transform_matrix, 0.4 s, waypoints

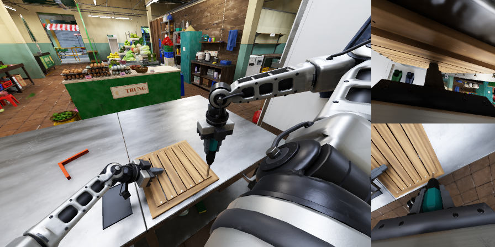R 265 -382 958, 1 0 -100, -53 -85 0, 32. L 436 -252 799, -10 -80 -60, 99 -12 0, 0. Base. Head -47 33. Camera 101 -65 1292, 57 -61 -54, -73 -68 0
right matrix: 0.850 -0.527 0.007 0.265 -0.527 -0.850 -0.001 -0.382 0.006 -0.002 -1.000 0.958; gripper: 0.032
left matrix: 0.072 0.993 -0.098 0.436 0.592 -0.122 -0.797 -0.252 -0.803 0.000 -0.596 0.799; gripper: 0.000
base: 0.000 0.000 0.000
head: -0.818 0.574

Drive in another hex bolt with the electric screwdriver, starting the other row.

right matrix: 0.868 -0.496 0.007 0.301 -0.496 -0.868 -0.001 -0.397 0.006 -0.002 -1.000 0.974; gripper: 0.000
left matrix: 0.072 0.993 -0.098 0.436 0.599 -0.122 -0.791 -0.251 -0.797 -0.001 -0.604 0.795
head: -0.815 0.574
